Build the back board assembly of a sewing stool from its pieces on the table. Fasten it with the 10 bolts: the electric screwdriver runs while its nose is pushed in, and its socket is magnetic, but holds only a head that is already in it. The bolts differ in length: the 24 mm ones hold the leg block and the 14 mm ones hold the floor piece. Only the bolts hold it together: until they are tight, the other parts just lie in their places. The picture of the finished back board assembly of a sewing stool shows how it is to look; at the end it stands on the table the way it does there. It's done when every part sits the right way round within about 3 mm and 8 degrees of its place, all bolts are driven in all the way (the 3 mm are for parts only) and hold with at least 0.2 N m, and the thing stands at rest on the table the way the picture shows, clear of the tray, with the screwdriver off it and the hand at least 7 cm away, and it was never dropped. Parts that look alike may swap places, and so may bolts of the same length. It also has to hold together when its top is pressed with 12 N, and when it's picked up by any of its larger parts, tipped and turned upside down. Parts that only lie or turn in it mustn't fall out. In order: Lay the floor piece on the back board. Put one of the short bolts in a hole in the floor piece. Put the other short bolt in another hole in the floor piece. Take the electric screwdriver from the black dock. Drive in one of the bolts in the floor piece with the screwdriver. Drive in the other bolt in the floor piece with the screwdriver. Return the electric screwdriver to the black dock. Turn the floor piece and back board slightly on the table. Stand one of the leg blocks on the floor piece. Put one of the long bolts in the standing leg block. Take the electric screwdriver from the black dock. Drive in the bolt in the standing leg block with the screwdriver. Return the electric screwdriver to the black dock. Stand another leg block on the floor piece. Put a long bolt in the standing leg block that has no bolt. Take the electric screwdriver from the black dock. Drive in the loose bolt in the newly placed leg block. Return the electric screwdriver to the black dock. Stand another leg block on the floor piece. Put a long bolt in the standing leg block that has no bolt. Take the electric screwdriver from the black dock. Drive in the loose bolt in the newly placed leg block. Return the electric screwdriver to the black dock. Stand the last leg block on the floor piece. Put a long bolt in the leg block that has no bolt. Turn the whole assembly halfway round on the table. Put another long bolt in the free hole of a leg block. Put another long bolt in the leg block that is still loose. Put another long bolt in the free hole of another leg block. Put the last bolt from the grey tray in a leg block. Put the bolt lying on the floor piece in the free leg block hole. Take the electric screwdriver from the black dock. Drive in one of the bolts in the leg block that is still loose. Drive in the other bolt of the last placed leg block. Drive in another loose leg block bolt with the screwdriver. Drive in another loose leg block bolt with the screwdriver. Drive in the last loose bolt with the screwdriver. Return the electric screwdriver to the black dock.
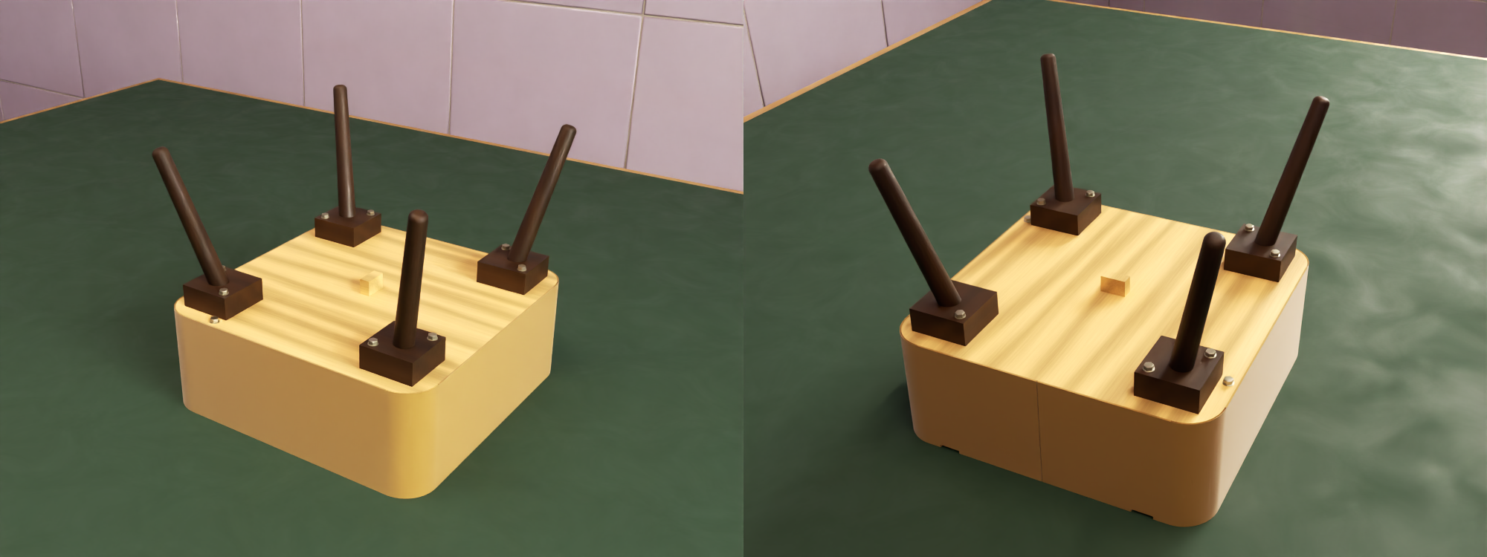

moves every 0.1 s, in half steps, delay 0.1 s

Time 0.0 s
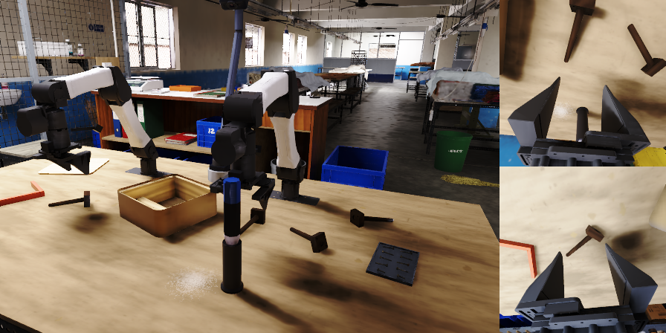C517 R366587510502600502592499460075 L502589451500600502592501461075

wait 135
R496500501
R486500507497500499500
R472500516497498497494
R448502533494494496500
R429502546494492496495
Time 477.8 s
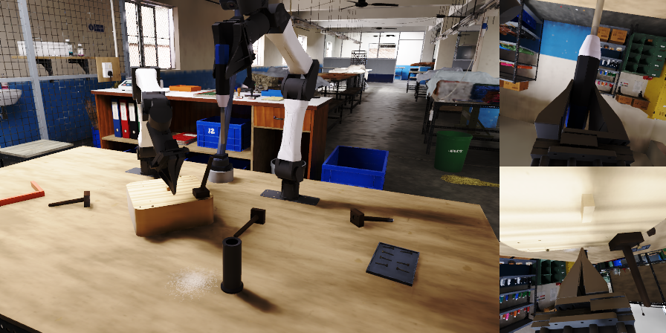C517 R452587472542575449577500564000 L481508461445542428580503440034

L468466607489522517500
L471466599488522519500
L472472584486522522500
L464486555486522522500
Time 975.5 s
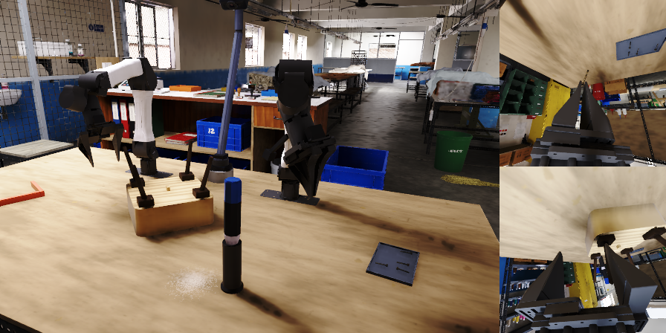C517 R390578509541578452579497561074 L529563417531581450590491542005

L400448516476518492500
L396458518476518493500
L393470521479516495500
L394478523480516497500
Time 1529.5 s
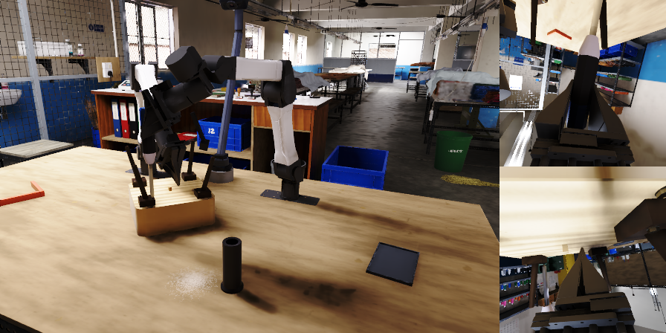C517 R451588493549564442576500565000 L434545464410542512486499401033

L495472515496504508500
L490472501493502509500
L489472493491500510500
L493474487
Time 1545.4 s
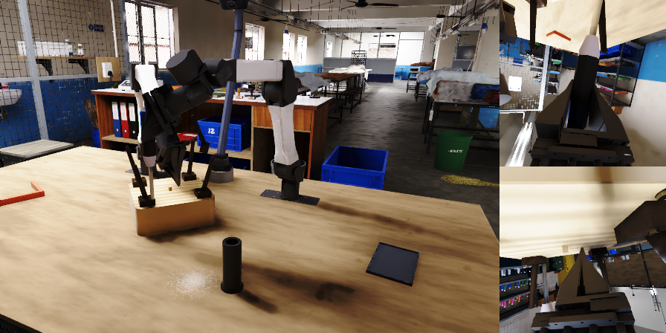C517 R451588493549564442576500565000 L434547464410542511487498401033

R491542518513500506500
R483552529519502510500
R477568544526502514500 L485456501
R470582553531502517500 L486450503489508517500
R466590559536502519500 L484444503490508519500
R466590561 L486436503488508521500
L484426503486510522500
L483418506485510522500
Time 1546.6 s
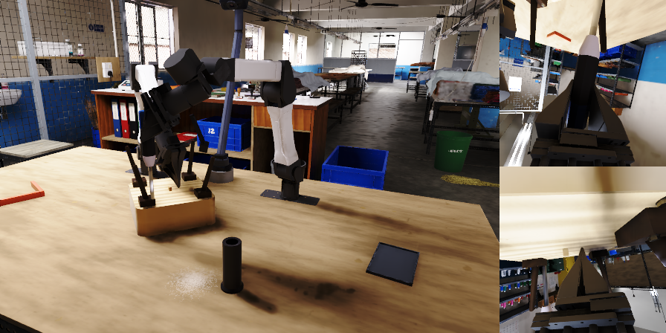C517 R451590494549565442576499564000 L434544464410542511487498401033

L489396512
L496416512
L496430512
hold
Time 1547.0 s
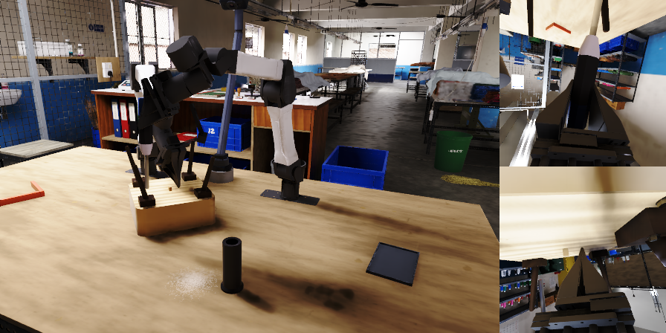C517 R451590494549565442577499564000 L434539464409540511486495401033

hold
hold
hold
hold
L493438509
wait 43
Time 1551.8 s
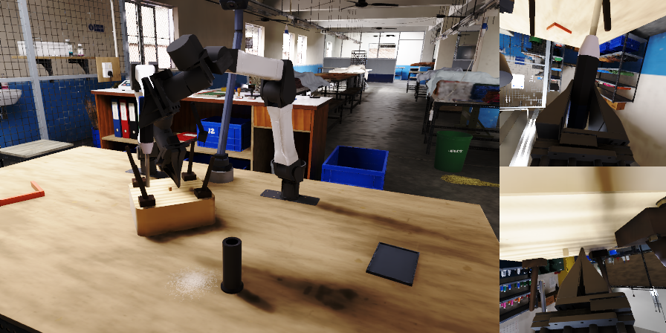C517 R451590494549565442577499564000 L434538464409540511486495401033

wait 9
R471566549529502515500 L495442493487502517500
R476534534520500510514 L502442470485492518500
R476500521511502507506 L510444445484482516500
R477470512503506503511 L520448425486472514500
R470444511500512500500 L528450418487466511500
R464424517500518500529 L529450415487462511500
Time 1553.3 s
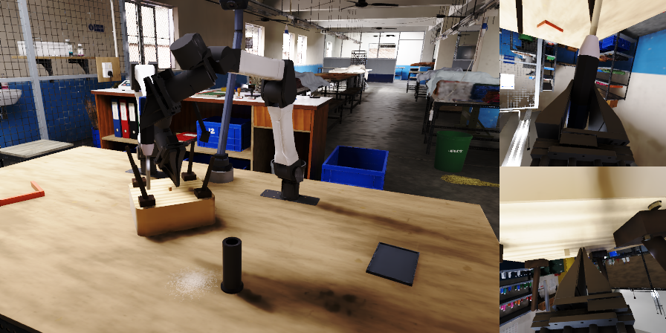C517 R449589495548567443577499564011 L437538457409540501496495400033

R452410526501526502500 L535446413487460511500
R442408535503532503523 L540444409485458512500
R436412546505536502500 L548440409485458512500
R435418555508536504512 L548434409484458514500
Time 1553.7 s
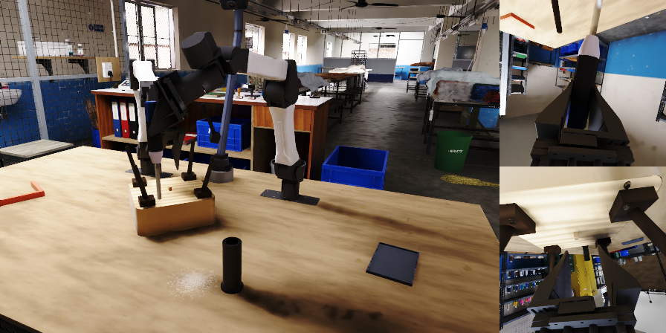C517 R441577500538570439585499552061 L445539443413544478522496403033

R433426562508536504500 L551430410482456515500
R432432565506534504500 L553430409482456515500
R430438567504534505500 L555430415482458515500
R428442568504532505500 L554428419481458517500
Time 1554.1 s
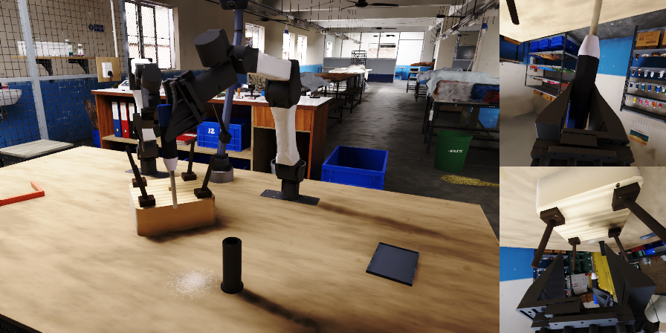C517 R428563513521575437595499531073 L458539427425547453552496414033

R426458562504528505500 L557426421479458518500
R424482550506522504500 L561424421476458517500
R418504533508518504500 L570426422478456516500
R410522515507516502500 L576424427478456516500
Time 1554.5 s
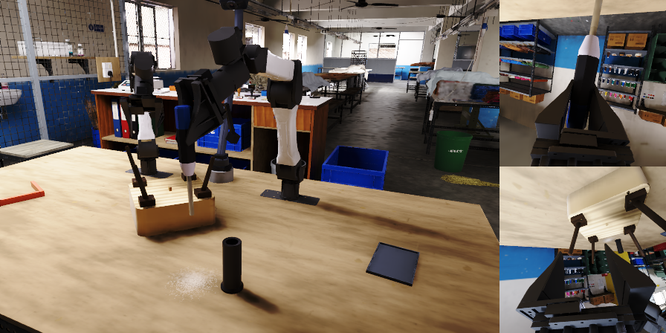C517 R416558522509578438599501516073 L468538417438546436570497429033

R404536511507514502500 L578422428477456519500
R407544512506512500500 L578418432473456518500
R408542516504510499500 L569418442472462516500
R405542521501512497500 L556424459472470516500
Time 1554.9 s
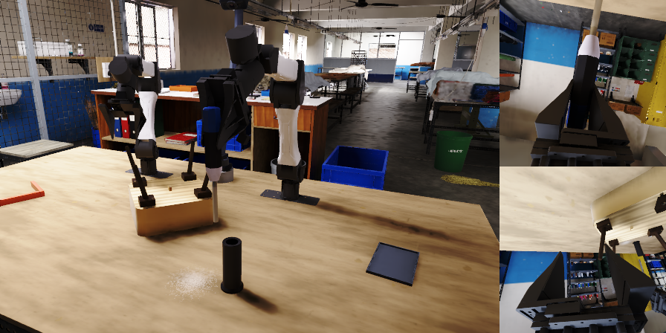C517 R396564525502580441600502505073 L485536406460544420589499455033

R410542528499512498500 L539434471474480516500
R420540532497510499500 L523446481475486513500
R440530528496508499500 L512444487
R456522520496506499500 L507432491
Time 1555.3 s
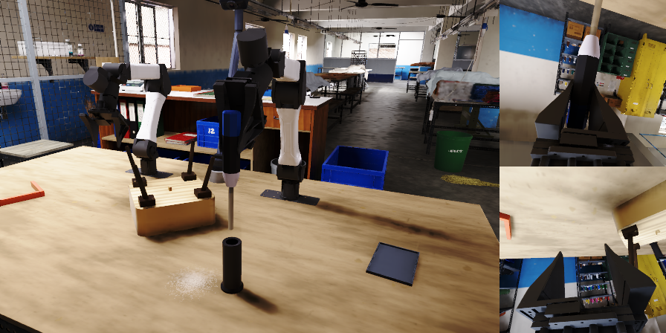C517 R382571529498581441600501499073 L492538402468543415594500465033

R476512511
L504410492
R498502501497500499500
R500502500
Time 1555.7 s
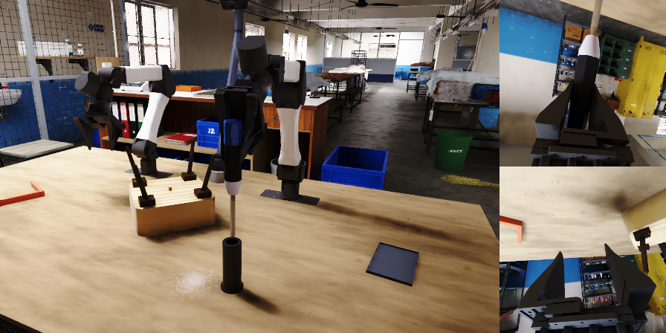C517 R376573532497580440600501496073 L492541402469544416594500465033

hold
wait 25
L501414491
L497416492
L495418493472500510500
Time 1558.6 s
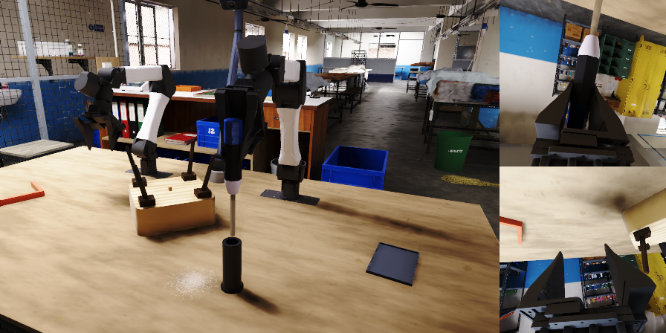C517 R376573532497580440600500495073 L492541402469543415594500465033

L495424493472500510500
L494426496
L494430496
L494432494
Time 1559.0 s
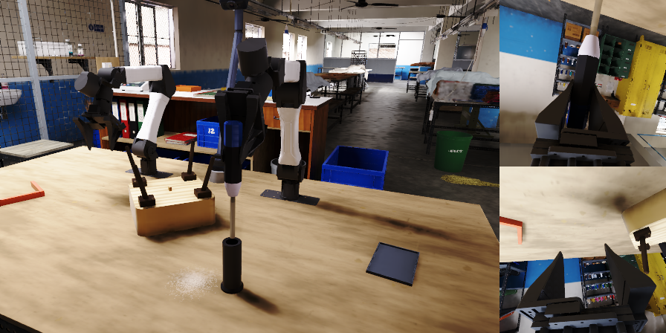C517 R376573532497580440600500495073 L491542402468543415594500465033

L494434494
L494436494
L494440494
L493446492
